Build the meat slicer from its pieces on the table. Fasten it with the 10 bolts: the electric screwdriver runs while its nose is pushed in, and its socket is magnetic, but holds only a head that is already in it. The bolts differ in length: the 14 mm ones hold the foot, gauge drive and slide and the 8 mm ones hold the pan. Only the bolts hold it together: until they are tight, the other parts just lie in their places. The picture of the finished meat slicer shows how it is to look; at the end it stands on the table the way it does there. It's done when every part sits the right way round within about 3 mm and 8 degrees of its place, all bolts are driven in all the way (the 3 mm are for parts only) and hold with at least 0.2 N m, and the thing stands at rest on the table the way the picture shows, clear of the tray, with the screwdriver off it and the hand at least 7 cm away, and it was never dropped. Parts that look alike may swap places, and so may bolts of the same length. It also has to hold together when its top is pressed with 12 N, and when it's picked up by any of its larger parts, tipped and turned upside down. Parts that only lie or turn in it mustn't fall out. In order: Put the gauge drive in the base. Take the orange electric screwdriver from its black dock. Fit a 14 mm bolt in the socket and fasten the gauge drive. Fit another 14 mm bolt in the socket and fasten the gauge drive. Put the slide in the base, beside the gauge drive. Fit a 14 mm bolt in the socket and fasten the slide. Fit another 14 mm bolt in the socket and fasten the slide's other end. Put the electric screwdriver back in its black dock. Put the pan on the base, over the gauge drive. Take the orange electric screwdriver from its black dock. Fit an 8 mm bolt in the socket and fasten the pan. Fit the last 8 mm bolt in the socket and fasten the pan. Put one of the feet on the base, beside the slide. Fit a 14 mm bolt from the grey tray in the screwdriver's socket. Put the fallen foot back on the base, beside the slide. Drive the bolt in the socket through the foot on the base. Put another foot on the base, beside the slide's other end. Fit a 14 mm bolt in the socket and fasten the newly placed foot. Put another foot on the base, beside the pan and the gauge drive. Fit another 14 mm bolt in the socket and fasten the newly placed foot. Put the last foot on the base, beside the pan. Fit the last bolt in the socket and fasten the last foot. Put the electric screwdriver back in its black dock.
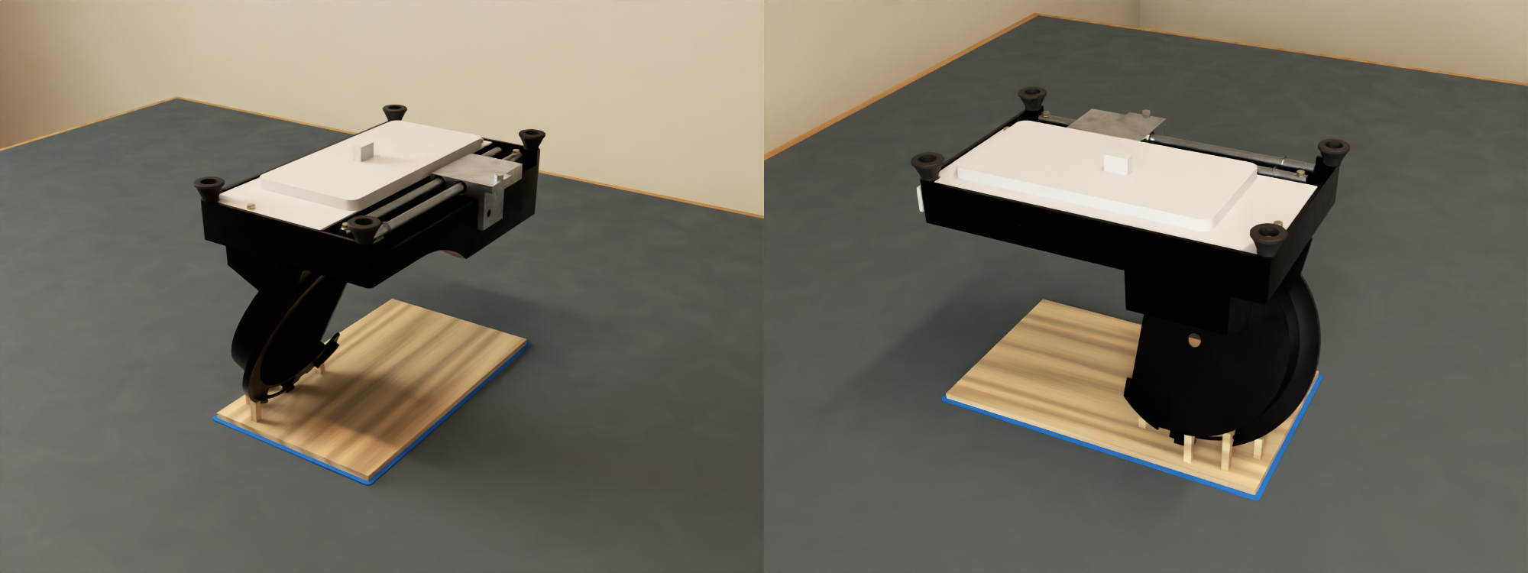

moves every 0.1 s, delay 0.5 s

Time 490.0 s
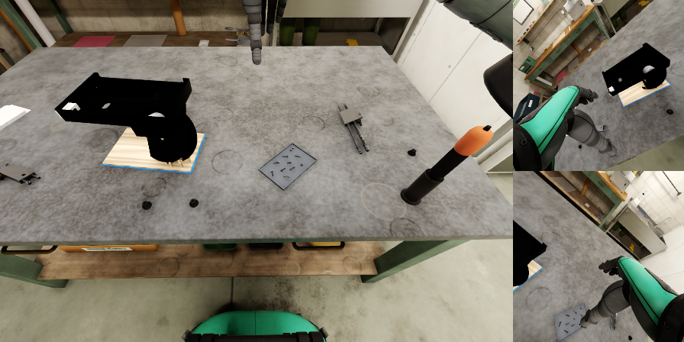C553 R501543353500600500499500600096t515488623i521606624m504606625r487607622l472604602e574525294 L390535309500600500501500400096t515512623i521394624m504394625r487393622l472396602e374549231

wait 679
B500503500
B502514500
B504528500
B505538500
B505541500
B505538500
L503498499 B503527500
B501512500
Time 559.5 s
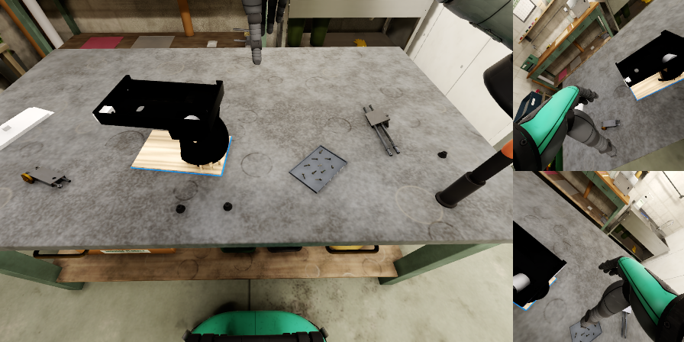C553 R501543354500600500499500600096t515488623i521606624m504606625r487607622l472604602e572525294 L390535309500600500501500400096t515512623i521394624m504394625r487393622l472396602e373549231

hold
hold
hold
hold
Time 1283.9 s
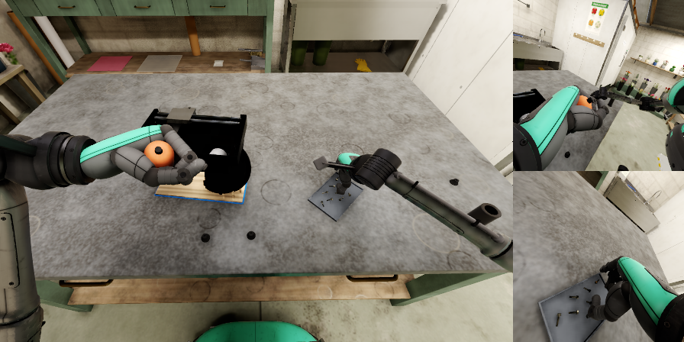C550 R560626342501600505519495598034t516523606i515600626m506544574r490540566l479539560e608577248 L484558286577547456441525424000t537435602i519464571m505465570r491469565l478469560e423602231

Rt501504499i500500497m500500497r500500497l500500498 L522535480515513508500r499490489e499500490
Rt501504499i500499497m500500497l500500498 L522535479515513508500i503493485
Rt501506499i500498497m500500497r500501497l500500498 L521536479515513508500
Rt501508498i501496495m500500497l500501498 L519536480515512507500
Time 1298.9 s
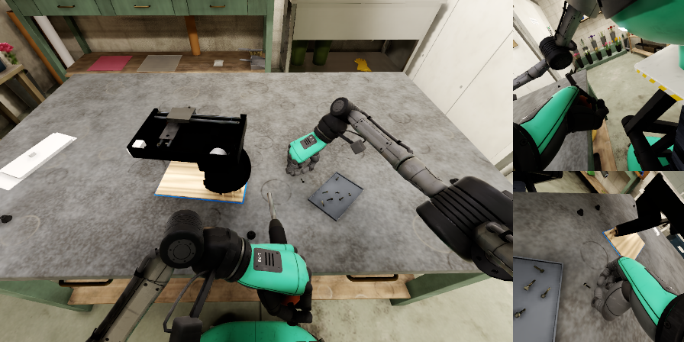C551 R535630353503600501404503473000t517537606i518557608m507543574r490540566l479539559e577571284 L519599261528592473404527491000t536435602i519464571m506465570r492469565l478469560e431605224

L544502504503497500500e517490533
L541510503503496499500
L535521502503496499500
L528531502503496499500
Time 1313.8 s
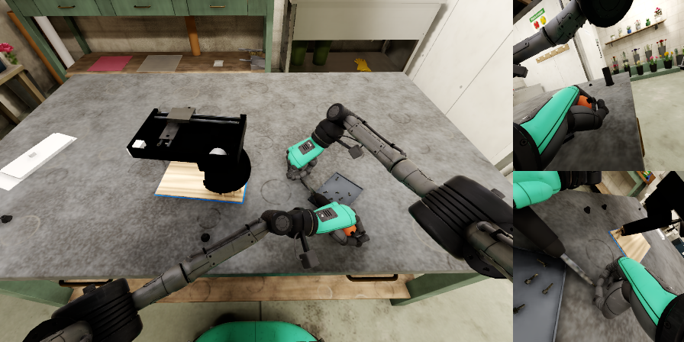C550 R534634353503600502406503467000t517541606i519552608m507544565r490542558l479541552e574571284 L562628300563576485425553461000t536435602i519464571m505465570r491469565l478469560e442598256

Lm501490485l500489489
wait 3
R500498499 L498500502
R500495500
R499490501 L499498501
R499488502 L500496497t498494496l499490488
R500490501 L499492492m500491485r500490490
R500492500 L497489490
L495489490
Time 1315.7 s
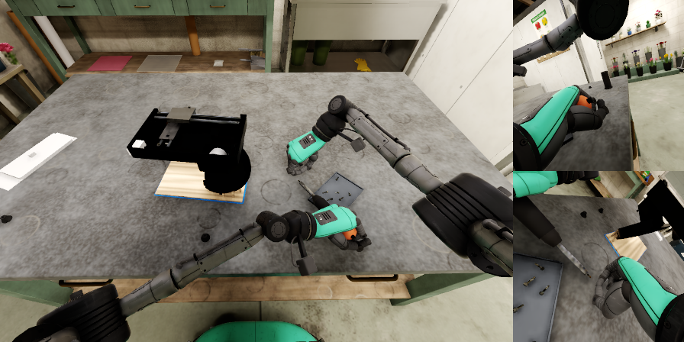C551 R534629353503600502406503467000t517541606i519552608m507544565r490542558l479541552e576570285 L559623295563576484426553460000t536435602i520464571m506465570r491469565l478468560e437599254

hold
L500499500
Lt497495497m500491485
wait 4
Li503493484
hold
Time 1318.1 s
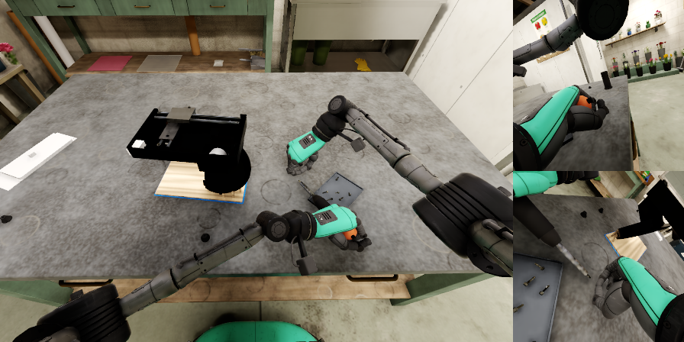C551 R534629353503600502406503467000t517541606i519552608m507544565r490542558l479541552e576570285 L559623295563576483426553460000t537435602i520464571m505465570r491469565l478468560e437599254

hold
Li501493485r499490489
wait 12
Li502493485
hold
hold
Lr499490490
hold
hold
hold
hold
Ll500490487
hold
hold
Lr500489490
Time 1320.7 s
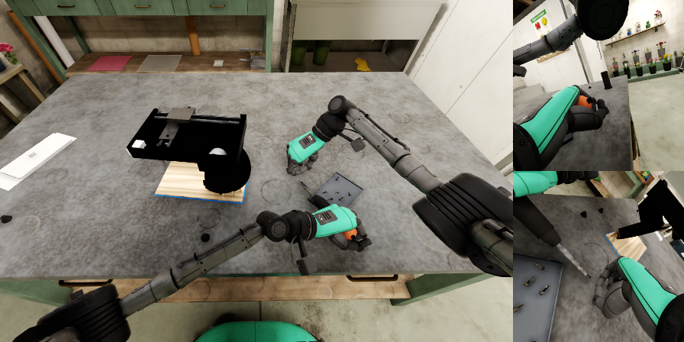C551 R534629353503600502406503467000t517541606i519552608m507544565r490542558l479541552e576570285 L559623295563576483426553460000t536435602i520464571m505465570r490469565l478468560e437599254

hold
hold
hold
Ll500490488
Lr501489490
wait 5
Lt497495497
hold
Lr499490490
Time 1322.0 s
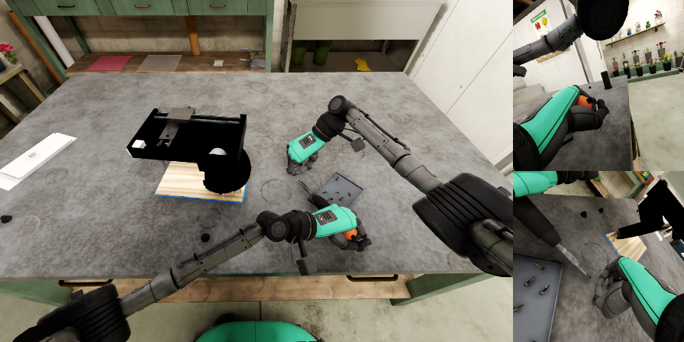C551 R534629353503600502406503467000t517541606i519552608m507544565r490542558l479541552e576570285 L559623295563576483426553460000t536435602i520464571m505465570r492469565l478469560e437599254

hold
Ll499490489
hold
hold
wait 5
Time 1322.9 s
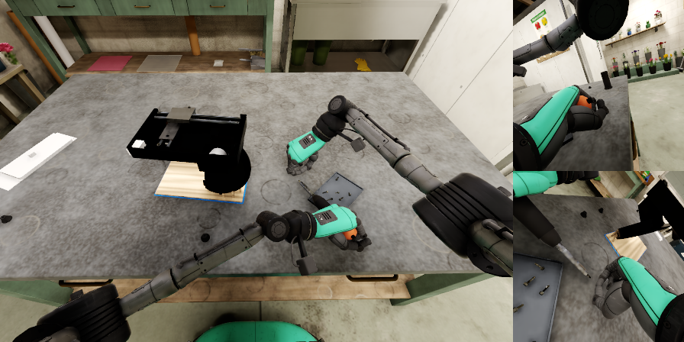C551 R534629353503600502406503467000t517541606i519552608m507544565r490542558l479541552e576570285 L559623295563576483426553460000t536435601i520464571m505465570r491469565l478469560e437599254

hold
Ll500489488
hold
Lt498494497
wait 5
Lm499490485
hold
hold
hold
hold
Lm500490485
hold
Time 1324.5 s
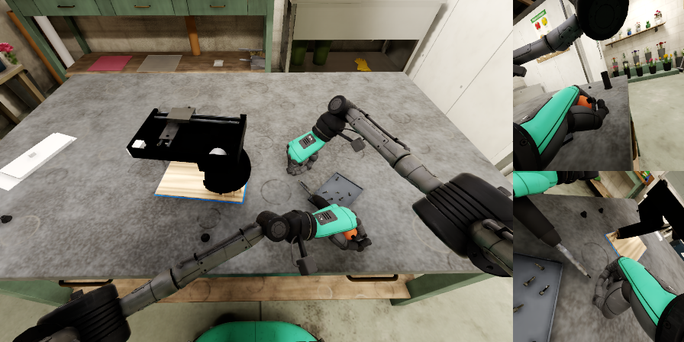C551 R534629353503600502406503467000t517541606i519552608m507544565r490542558l479541552e576570285 L559623295563576483426553460000t536435602i520464571m505465570r491469565l478468560e437599254

hold
hold
Ll499490489
Lm501490486
Lr500490489
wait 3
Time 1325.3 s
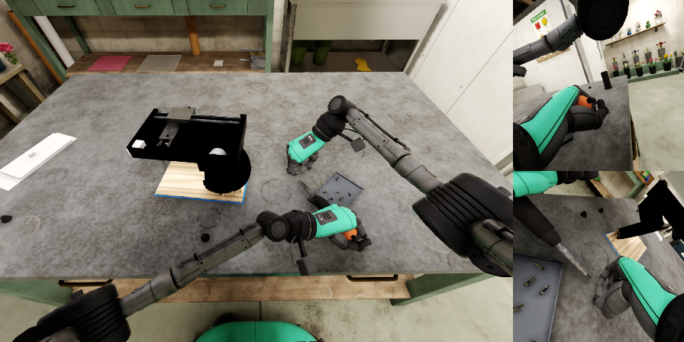C551 R534629353503600502406503467000t517541606i519552608m507544565r490542558l479541552e576570285 L559623295563576483426553460000t536435602i520464571m505465570r491469565l478468560e437599254

hold
hold
Ll500490488
hold
hold
Lt497495497
Lm500491485r500489490
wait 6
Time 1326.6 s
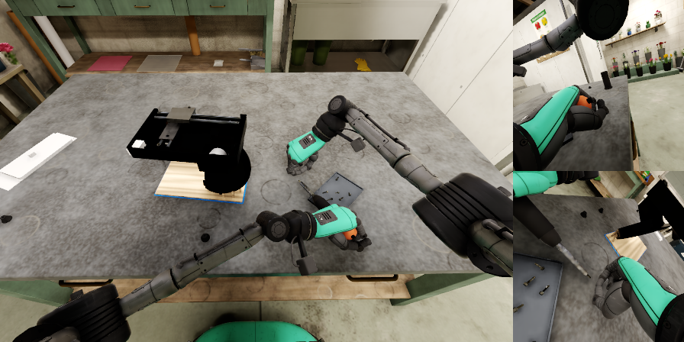C551 R534629353503600502406503467000t517541606i519552608m507544565r490542558l479541552e576570285 L559623295563576483426553460000t536435602i520464571m506465570r491469565l478469560e437599254

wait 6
Lm499490485
hold
Lt498495497
hold
hold
Lm500490485
hold
hold
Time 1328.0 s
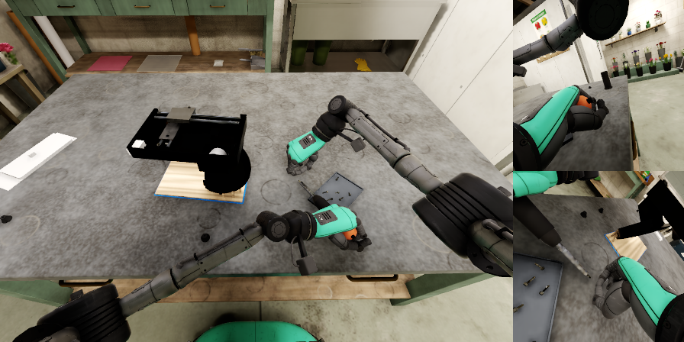C551 R534629353503600502406503467000t517541606i519552608m507544565r490542558l479541552e576570285 L559623295563576483426553460000t536435602i520464571m505465570r491469565l478468560e437599254

hold
hold
Lm501490485
hold
hold
Lr500490489
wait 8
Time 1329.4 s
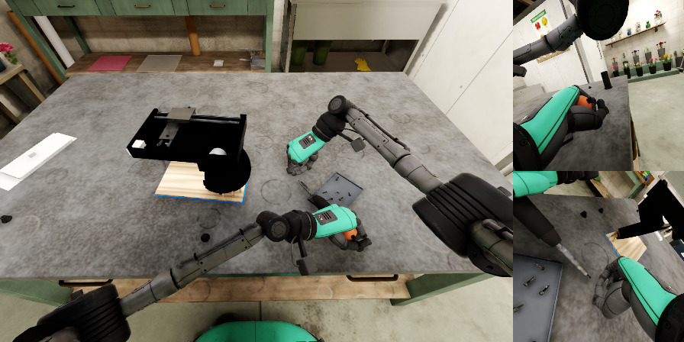C551 R534629353503600502406503467000t517541606i519552608m507544565r490542558l479541552e576570285 L559623295563576483426553460000t536435602i520464571m506465570r491469565l478469560e437599254

Lm500491485
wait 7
Lr500489490
hold
hold
hold
hold
Lm499490485
hold
hold
Lt497495497
hold
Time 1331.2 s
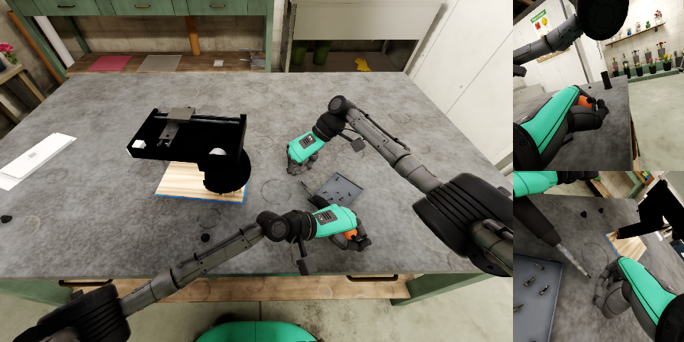C551 R534629353503600502406503467000t517541606i519552608m507544565r490542558l479541552e576570285 L559623295563576483426553460000t536435602i520464571m505465570r491469565l478468560e437599254

Lm500491485
Li503493484
hold
hold
Lm501490485
hold
hold
Li502493485
Lr499490489
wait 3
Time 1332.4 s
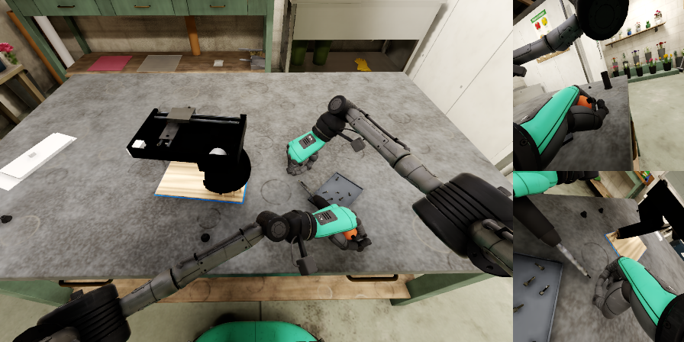C551 R534629353503600502406503467000t517541606i519552608m507544565r490542558l479541552e576570285 L559623295563576483426553460000t536435602i520464571m506465570r491469565l478469560e437599254

Lt498495497
hold
Lm500490485
hold
hold
Lr501489490
hold
hold
Li501493484
hold
hold
Lr499490489
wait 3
Lm499490485
Lt498494497
hold
Li502493485
hold
Lm500490485
hold
hold
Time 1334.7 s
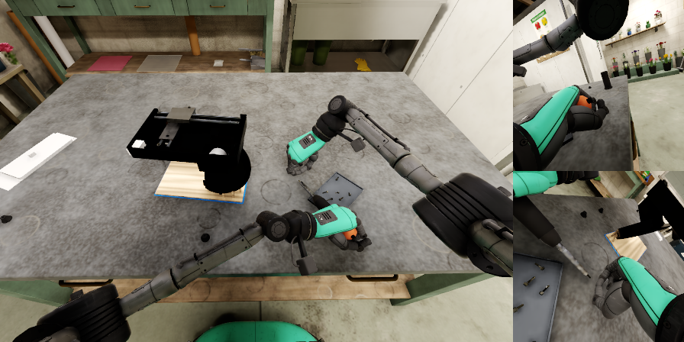C551 R534629353503600502406503467000t517541606i519552608m507544565r490542558l479541552e576570285 L559623295563576483426553460000t537435602i520464571m505465570r491469565l478469560e437599254

hold
Lm501490485
hold
hold
Lr500489490
hold
Lt497494497
hold
hold
Lt497494496
hold
Lm500491485
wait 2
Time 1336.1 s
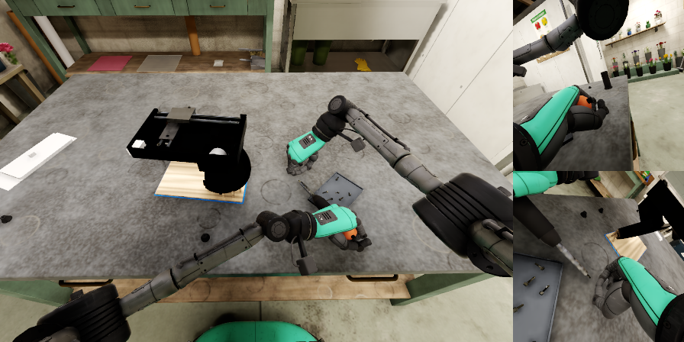C551 R534629353503600502406503467000t517541606i519552608m507544565r490542558l479541552e576570285 L559623295563576483426553460000t537435602i520464571m505465570r491469565l478469560e437599254

hold
hold
hold
Ll499490488
hold
hold
hold
hold
Lt498495497
hold
hold
Lm499490485
hold
hold
hold
hold
Lm500490485l500490488
hold
Lr501489489
hold
Lm501490485
hold
hold
Lr499490489
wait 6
Lm500490485
hold
hold
hold
L495497498
L488493495
